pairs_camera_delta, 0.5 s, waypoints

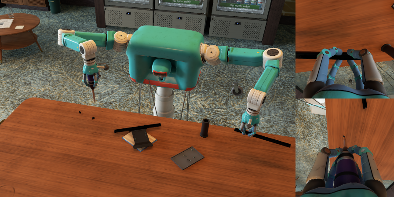R -301 -82 1648, 0 80 60, -80 36 -48, 22, tips 0 -15 122, 18 0 122, 0 21 122, -18 0 122. L 499 168 1519, -1 81 58, -93 20 -30, 21, tips 0 17 123, 17 0 122, 0 -18 122, -18 0 123. Base. Camera 1156, 1 -81 -58

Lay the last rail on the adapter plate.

R: position x=-2 y=-8 z=+9 rotation rx=+0.1 ry=+1.4 rz=+1.0 grip=-15 thumb thumb_x=+0 thumb_y=+19 thumb_z=-11 index index_x=-38 index_y=+5 index_z=-36 middle middle_x=+1 middle_y=-41 middle_z=-39 ring ring_x=+35 ring_y=+5 ring_z=-29 | L: position x=-9 y=+5 z=-8 rotation rx=+0.1 ry=+0.9 rz=+0.8 grip=-15 thumb thumb_x=-1 thumb_y=-21 thumb_z=-13 index index_x=-23 index_y=+1 index_z=-14 middle middle_x=-6 middle_y=+27 middle_z=-17 ring ring_x=+30 ring_y=+1 ring_z=-19 | base forward=-1 left=-1 turn_left=+0.6
